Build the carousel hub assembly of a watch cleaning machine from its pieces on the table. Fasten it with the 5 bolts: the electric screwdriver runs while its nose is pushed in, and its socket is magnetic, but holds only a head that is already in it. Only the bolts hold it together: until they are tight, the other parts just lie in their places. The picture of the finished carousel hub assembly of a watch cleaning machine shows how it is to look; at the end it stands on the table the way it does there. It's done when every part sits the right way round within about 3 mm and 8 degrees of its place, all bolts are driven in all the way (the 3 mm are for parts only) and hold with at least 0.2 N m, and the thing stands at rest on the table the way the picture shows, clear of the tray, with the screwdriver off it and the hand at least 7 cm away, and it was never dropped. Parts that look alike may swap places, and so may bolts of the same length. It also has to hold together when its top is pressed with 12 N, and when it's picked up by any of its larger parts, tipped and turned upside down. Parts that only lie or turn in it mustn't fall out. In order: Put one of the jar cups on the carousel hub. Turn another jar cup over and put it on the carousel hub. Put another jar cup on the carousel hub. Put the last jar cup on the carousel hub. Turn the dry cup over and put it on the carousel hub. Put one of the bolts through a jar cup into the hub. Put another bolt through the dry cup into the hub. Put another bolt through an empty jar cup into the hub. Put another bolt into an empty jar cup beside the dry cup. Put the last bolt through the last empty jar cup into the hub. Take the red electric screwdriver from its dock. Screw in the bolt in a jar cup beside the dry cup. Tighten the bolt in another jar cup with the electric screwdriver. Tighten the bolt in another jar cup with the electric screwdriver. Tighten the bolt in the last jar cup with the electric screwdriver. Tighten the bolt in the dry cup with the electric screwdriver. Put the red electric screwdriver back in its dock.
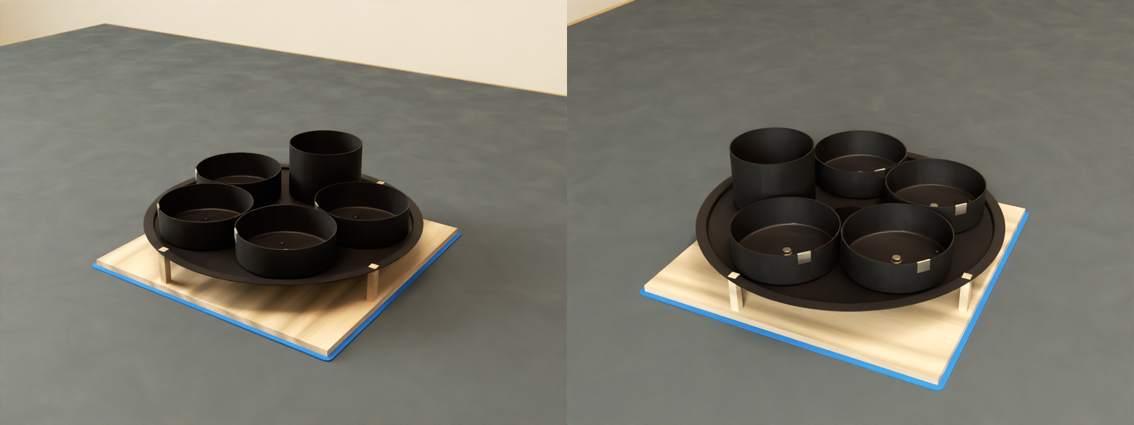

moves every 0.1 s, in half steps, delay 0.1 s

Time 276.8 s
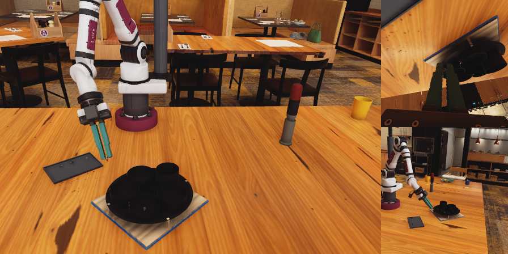C526 R452609420533581451594477524006

R535494491493444538500
R534494492495442537500
R534494492494442536500
R534494494495442533500
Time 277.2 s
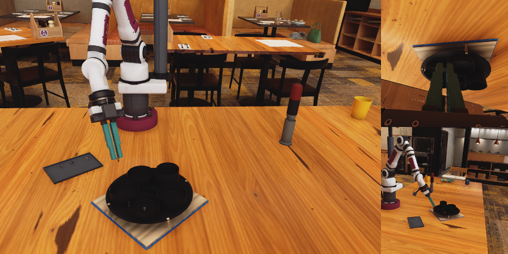C526 R459607418527587459578505562006

R534494494497440532500
R532494493499440531500
R532494493499438531500
R532496493500438529500
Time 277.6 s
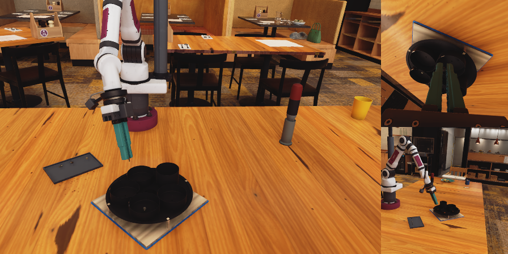C526 R466606416521592467541522588006

R534496492501436526500
R534496492501436526500
R534496492502436523500
R534496494503434523500
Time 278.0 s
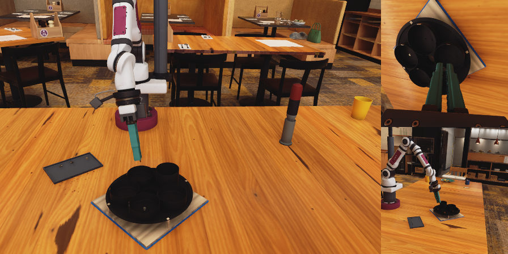C526 R474605414515596475492526596006

R534498494504434520500
R534498492504434518500
R534498492505434517500
R534496494507434516500
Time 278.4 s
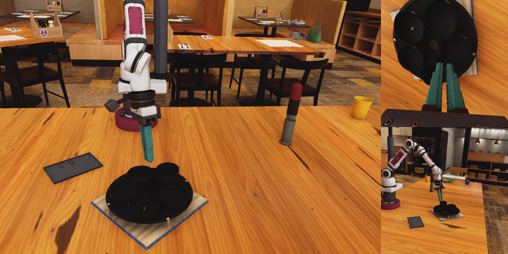C526 R481604413510598484444518580006

R533496494508434514500
R533496494509434511500
R532500493509438509500
R525506493508448508500
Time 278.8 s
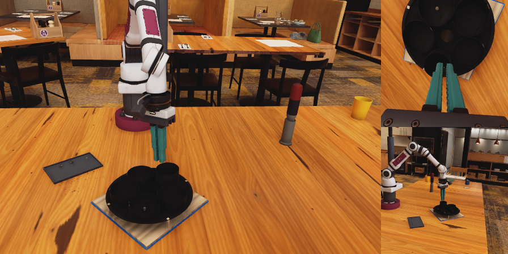C526 R489603411503600494410506544006

R517512495506460504500
R510524498503476501500
R504528498502490499500
R502520499
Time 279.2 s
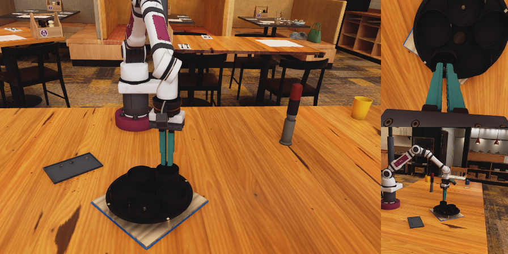C526 R493606410500600499401500515006

R500506500500500500500
hold
R500500500
hold
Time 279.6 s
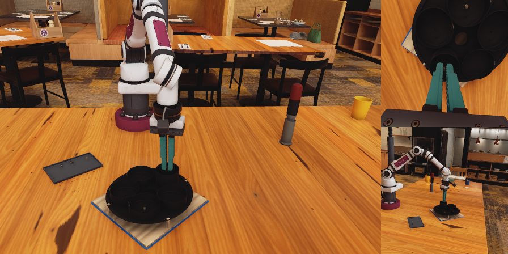C526 R493609410500600499401500514005

hold
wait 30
R500504500
R500512500
R498520501
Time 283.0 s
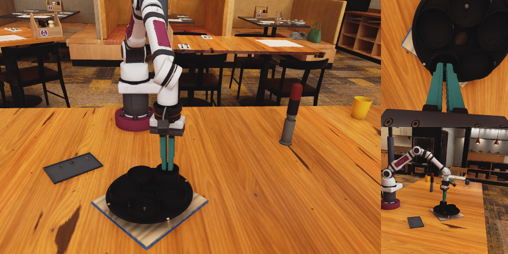C526 R493609410500600499401500514005

R498526501
R498528501
R499528498
R500524500
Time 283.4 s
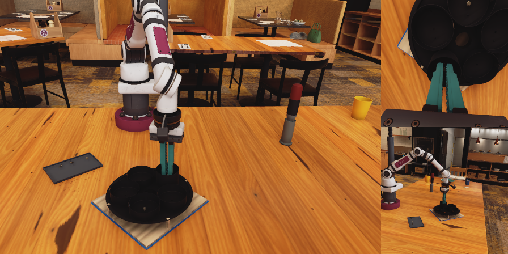C526 R493614410500600499401500514005

R500518500
R501514502
R500510500
R500506500
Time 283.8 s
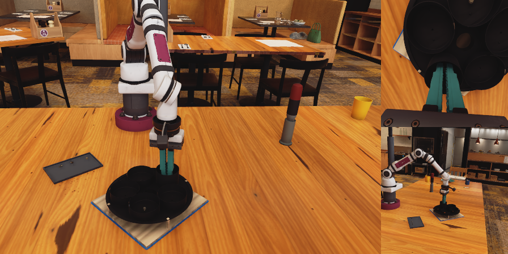C526 R493619410500600499401500514005

R500504500
R501504502
R500504500
R500504500
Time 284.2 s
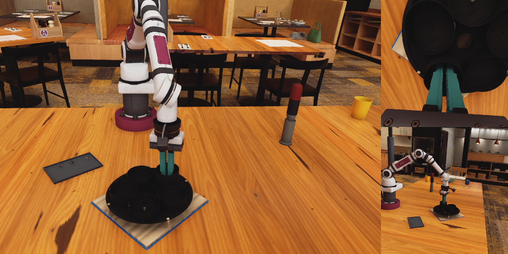C526 R493620411500600499401500514005

R500504500501500502500
hold
hold
hold
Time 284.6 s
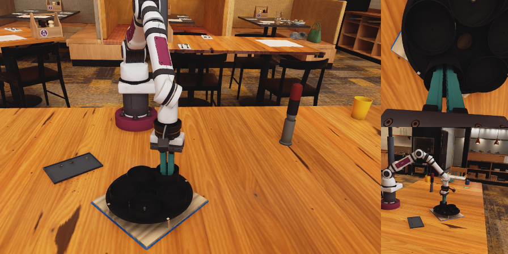C526 R493620410500600499401500514005

hold
hold
hold
hold
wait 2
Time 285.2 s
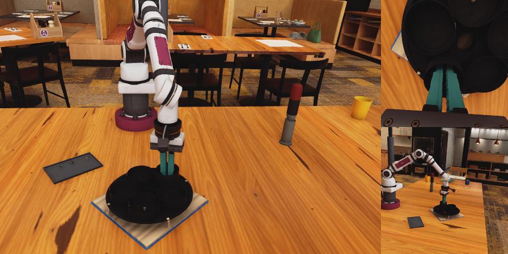C526 R493620410500600499401500514005

hold
hold
hold
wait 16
R501502502500506500500
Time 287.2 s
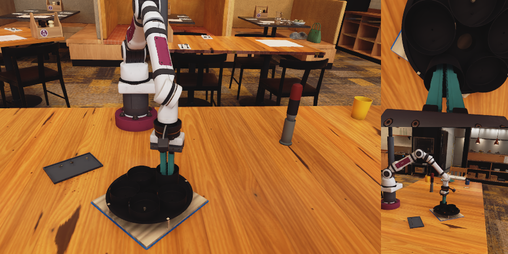C526 R493620410500600499401500514005

R500502500502522499500
R498502501504540500500
R498502501504554500500
R498502501500566500500
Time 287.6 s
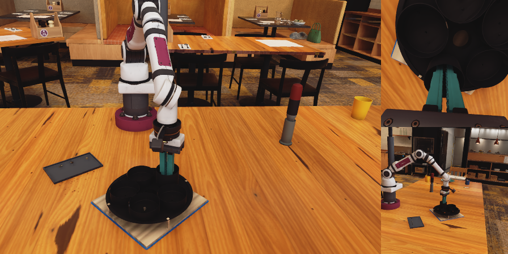C526 R492620410500600501406499534005

R496502502500582500500
R496502502500594500500
R497502503501602502500
R497504503499606503500
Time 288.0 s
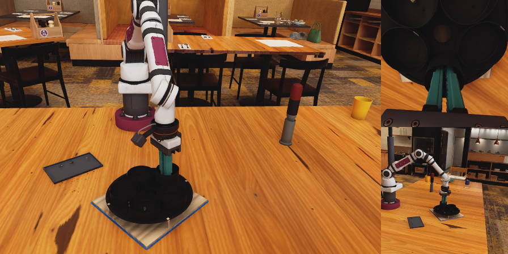C526 R492620411501600501443500582005

R499504503501608502500
R499504503500608500500
R500504504498608501500
R502504504499608503500
